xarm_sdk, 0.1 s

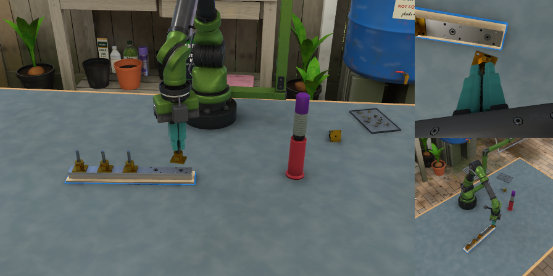R 375 -35 121, 0 0 -100, -41 91 0, 7. Camera 1293 145 668, -86 -10 -50, -11 99 -1
arm.set_servo_cartesian([375.1, -34.8, 120.6, 180.0, -0.3, -155.8])
arm.set_gripper_position(61)

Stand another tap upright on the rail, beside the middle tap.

arm.set_servo_cartesian([360.2, -72.5, 107.8, 180.1, -0.3, -148.9])
arm.set_gripper_position(0)
